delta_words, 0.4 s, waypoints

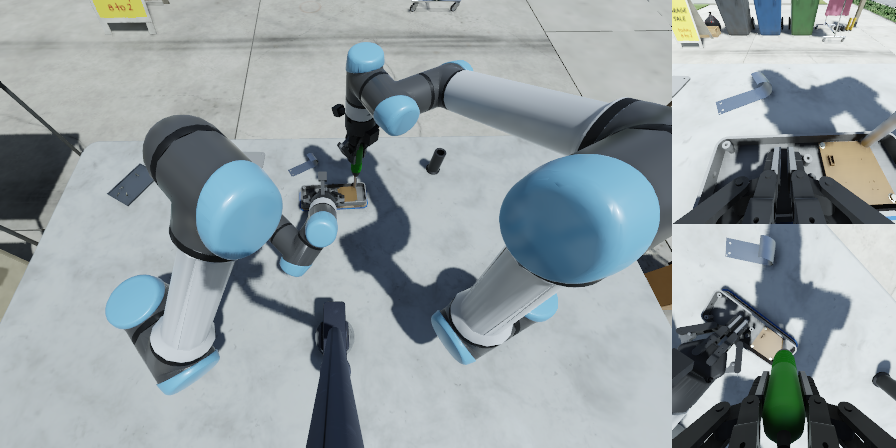R 61 657 568, 1 100 -1, 75 0 66, 31. L -38 802 531, -1 61 79, 100 0 2, 7. Camera 845, 0 89 46, 100 0 0

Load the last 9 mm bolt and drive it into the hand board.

R up 1 tipaway 0 close 10 L open 2
